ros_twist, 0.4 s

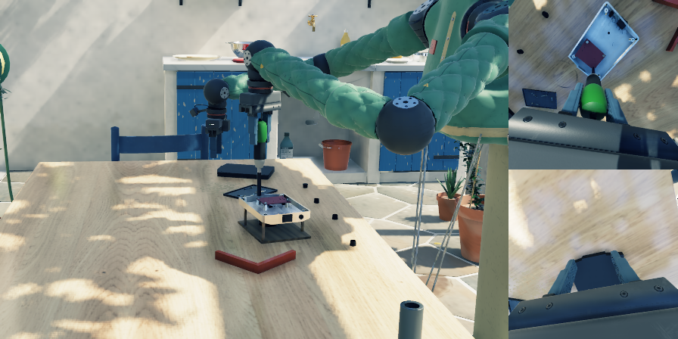R 755 -426 67, 1 0 -100, -32 -95 0, 62. L 691 163 230, 0 1 -100, 77 64 1, 37. Camera 951 1983 593, -13 -96 -24, -99 13 2

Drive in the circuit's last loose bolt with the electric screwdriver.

right_twist: {linear: {x: 0.000, y: 0.000, z: 0.000}, angular: {x: 0.00, y: 0.00, z: 0.00}}
right_gripper: {position: 0.062}
left_twist: {linear: {x: -0.023, y: 0.010, z: 0.044}, angular: {x: 0.00, y: 0.00, z: 0.00}}
left_gripper: {position: 0.001}
